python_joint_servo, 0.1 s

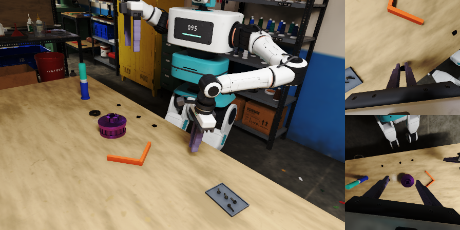R joints 125 29 -97 94 -59 99 -87, 421 -114 1112, 0 -1 -100, 46 89 -1, 96. L joints 75 51 -86 93 -91 79 2, 473 247 808, -5 -15 -99, -62 -77 15, 16. Torso joints 335. Base. Camera 1177 613 1337, -74 -50 -46, -58 81 6
right.servo_j([2.176, 0.503, -1.685, 1.635, -1.031, 1.725, -1.516])
right.gripper.move(0.096)
left.servo_j([1.301, 0.894, -1.493, 1.623, -1.596, 1.387, 0.040])
left.gripper.move(0.016)
torso.move(0.335)
base.move(0.000, 0.000, 0.000)

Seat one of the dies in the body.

right.servo_j([2.187, 0.473, -1.729, 1.645, -1.019, 1.659, -1.208])
right.gripper.move(0.082)
left.servo_j([1.269, 0.896, -1.440, 1.580, -1.463, 1.366, 0.018])
left.gripper.move(0.009)
base.move(0.000, 0.000, -0.001)
